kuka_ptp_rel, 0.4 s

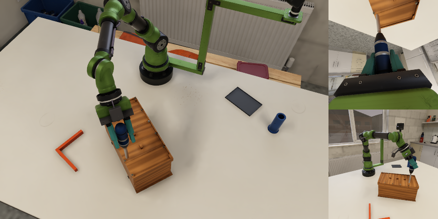R joints 29 32 54 72 -25 64 -47, 556 128 316, 44 44 -79, -70 71 0, 38. Camera 871 370 1014, -54 -20 -82, -36 93 1

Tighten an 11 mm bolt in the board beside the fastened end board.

PTP_REL {A1 0.02, A2 1.05, A3 -0.27, A4 0.07, A5 -0.10, A6 -0.40, A7 -0.72}
GRIP(28.3)
